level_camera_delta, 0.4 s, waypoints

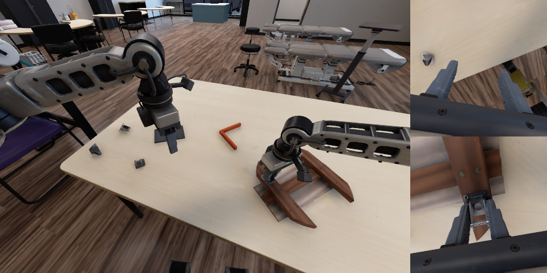R 227 454 265, 0 100 0, -91 0 -42, 25. L -101 289 275, 0 100 0, 53 0 -85, 61. Base. Head 5 45. Camera 521, 0 71 71, 100 0 0

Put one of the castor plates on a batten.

R500501500500500500516 L500500500 B500500500
